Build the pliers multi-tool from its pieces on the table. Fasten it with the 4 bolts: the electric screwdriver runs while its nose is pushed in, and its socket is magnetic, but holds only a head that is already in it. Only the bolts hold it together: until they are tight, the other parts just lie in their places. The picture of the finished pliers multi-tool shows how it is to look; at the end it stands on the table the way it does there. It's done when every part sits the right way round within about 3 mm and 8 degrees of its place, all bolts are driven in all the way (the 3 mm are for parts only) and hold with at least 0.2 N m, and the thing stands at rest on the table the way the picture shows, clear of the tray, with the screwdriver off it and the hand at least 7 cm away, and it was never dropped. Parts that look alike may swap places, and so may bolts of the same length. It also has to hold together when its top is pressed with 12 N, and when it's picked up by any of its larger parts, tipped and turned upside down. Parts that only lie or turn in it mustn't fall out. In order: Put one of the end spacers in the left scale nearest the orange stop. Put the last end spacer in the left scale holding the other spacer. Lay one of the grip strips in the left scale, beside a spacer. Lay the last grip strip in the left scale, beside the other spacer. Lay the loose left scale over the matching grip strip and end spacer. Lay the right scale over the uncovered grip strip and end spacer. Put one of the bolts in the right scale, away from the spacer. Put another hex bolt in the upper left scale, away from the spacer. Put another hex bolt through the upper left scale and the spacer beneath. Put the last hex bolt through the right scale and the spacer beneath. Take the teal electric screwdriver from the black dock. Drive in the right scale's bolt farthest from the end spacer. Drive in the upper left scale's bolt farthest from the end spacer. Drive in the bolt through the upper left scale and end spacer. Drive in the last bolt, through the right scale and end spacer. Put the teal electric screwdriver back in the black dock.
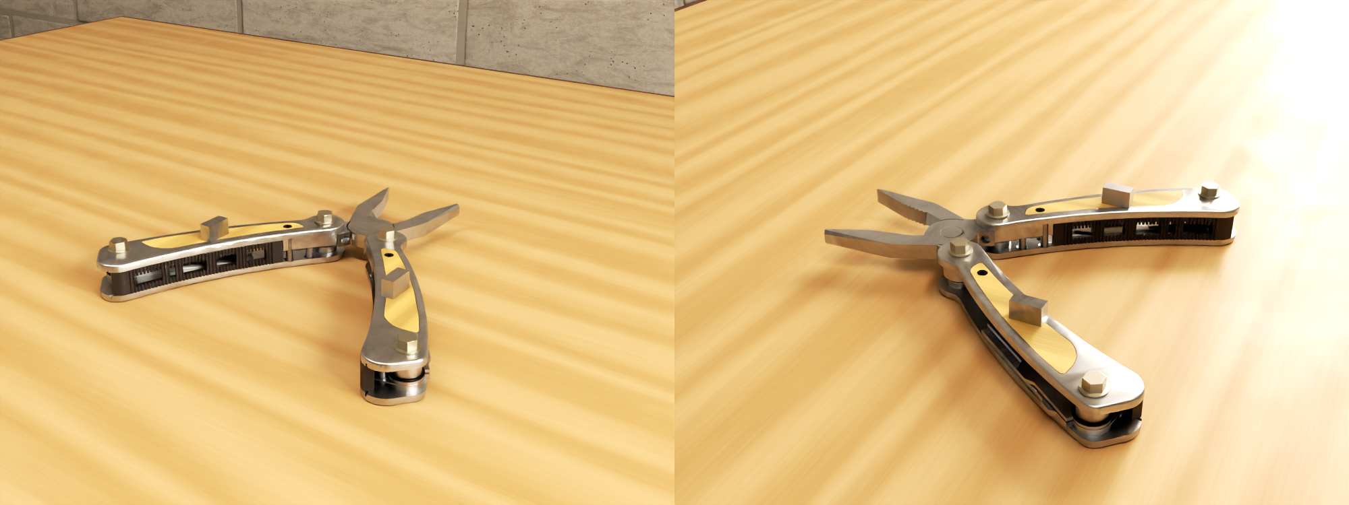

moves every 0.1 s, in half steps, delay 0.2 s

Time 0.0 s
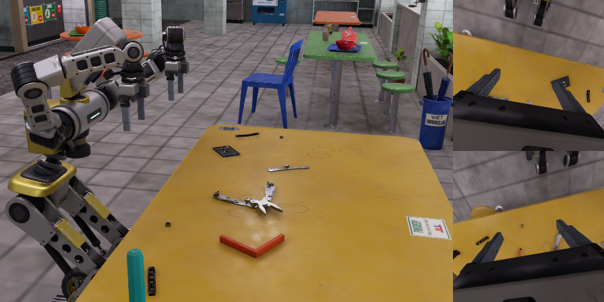C520 R432616624500600500519500598110e365579602 L454616713500600500518500598110e439594775

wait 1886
R500496500 L500496500
R500486500e500486500 L500486500e500486500
R500474500e500472500 L500474500e500472500
R500460500e499458498 L500460500e501458502
R500450500e499448498 L500450500e501450502
R500440500e499438498 L500440500e501440502
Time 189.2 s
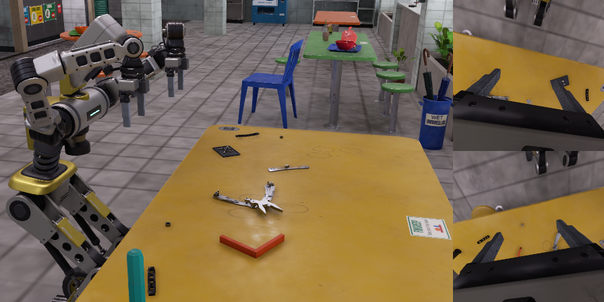C520 R432609623500600500519500598110e365574602 L455609713500600500518500598110e438589775

R500436500e501432497 L500436500e503434501
R500434500e500426493 L500434500e505430504
R500434500e500422488 L499434498e510428505
R500438500e499422484 L499438498e513430506
R500446500e502426480 L500446500e517436508
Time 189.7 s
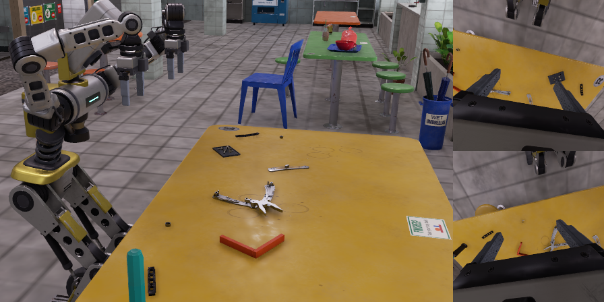C520 R432594624500600500519500598110e365559604 L454593713500600500518500598110e436573774

R500458500e501432478 L500458500e519444512
R500472500e501444476 L502470499e521458511
R500486500e500462477 L502484499e521474511
Re501476483
hold
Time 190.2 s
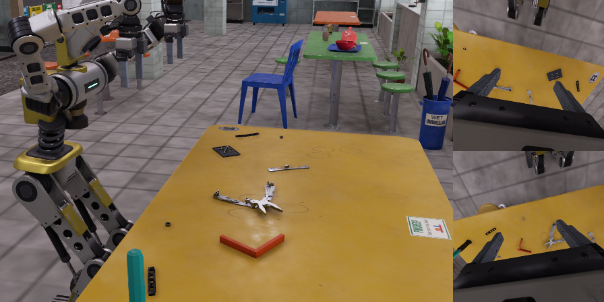C520 R432584624500600500519500598110e365548603 L454583713500600500518500598110e438562774

R500500500
hold
L500498500
hold
hold
hold
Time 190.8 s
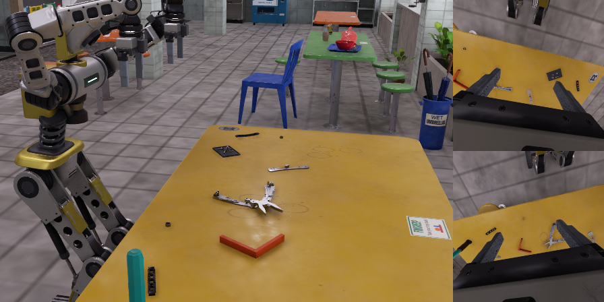C520 R432584624500600500519500598110e365547602 L455583713500600500519500598110e438561775

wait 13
R501500502 B503500503
R506500506500498500500 L500500507500498500500 B513500513
R518500514500494500500 L501500521500494500500 B527501526
R532502525500490500500 L504502533500490500500 B541501539
R536502532498490501500 L502504537500490500500 B552502550
R530500529498490501500 L497502533499490503500 B559503557
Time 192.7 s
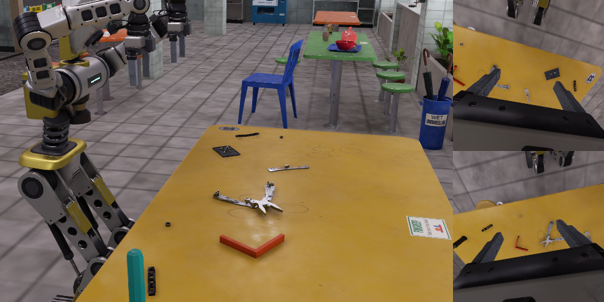C520 R450584631501600500508500600110e385546604 L463583722501600500508500600110e443561783

R522500524500492500500 L495500527499492503500 B562504560
R513500518502494499500 L496500517500494500500e489496516 B561504560
B557503556
R496498498500500500500 L498498497500502500500 B549502549
R491500486500504500500 L503500489500504500500 B539501539
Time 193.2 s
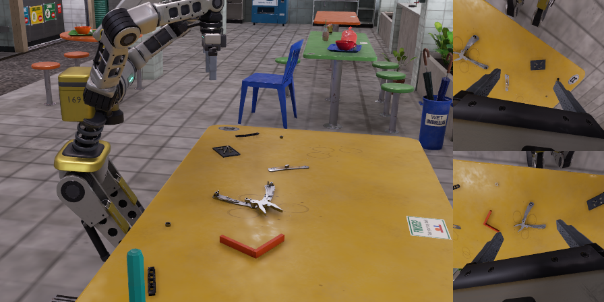C520 R501584657500600500480500598110e443544615 L488584748501600500480500598110e454561803

R485500476500508500500 L507498481500506500500 B526501526
R479498466500510500500 L511498472500510500500 B512501512
R475498457502512499500 L513498464502512499500 B502500498
R473498453502512499500 L513498457502514499500 B500500483
R474500450500514500500 L516498454500514500500 B501500469
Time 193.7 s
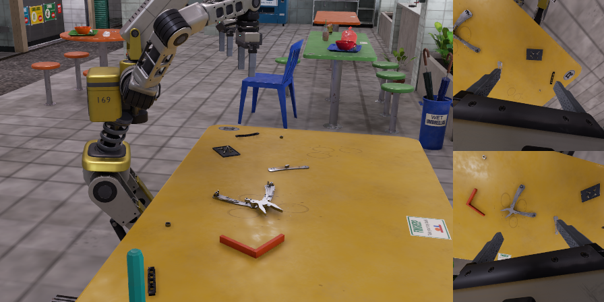C520 R513584661500600500479500598110e459546616 L500584752500600500479500598110e462561804

R476500454498514501500 L518502458500512500500 B503500457
R474500459498512501500 L513502461500512500500 B503499447
R474500462500510500500 L508500460500512500500 B504500437
R475500468500510500500 L505500464500510500500 B504500430
R478500476500508500500 L505500473499506498500 B504500425
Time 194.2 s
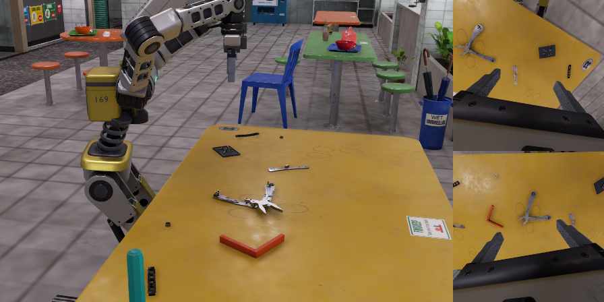C520 R498584636500600500504500600110e435550601 L508583728500600500504500600110e481560783

R483498485500506500500 L501500483499506498500 B504499424
R487498491 L499500487 B504500424
B504500427
R505500504 L501500506500498500500 B504500433
R511500507498498501500 L502500515500496500500 B503500441
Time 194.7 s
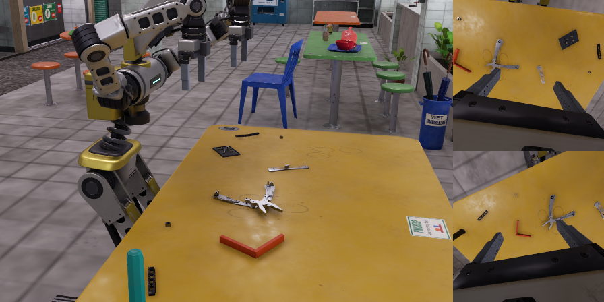C520 R471584610500600501536499593110e402553596 L510584694500600500537500593110e500560755

R521500511498494501500 L506500520500494500500 B503500451
R528500515500492500500 L507500526500492500500 B502500463
R537500517500490500500 L510500531500490500500 B501500476
R542500518500488500500 L512500537500490500500 B500500489
R542498521500488500500 L511498540500490500500
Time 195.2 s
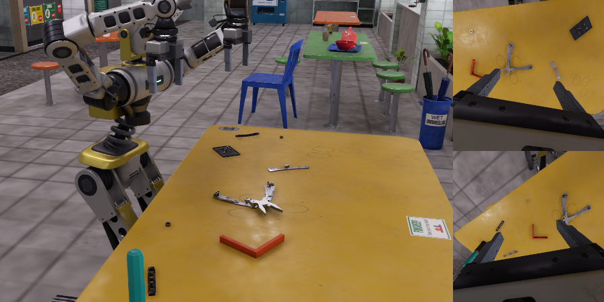C520 R459584603500600500549500587110e390549600 L509584680500600500548500588110e509560745

R535500518500492500500 L510500534500490500500
R522500509500494500500 L504500521500494500500
R510500505 L502500511
hold
L500500500
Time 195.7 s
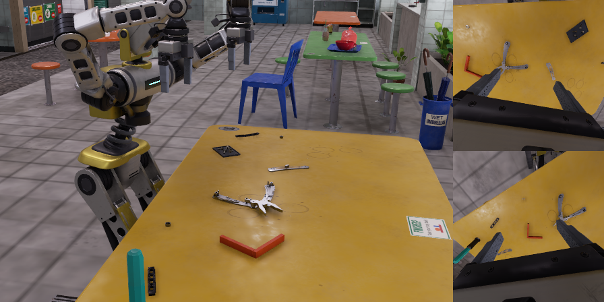C520 R466584606500600500543500590110e396546602 L510583687501600500543500590110e511561751

hold
hold
hold
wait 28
R498500497500502500500
R492498491499504498500
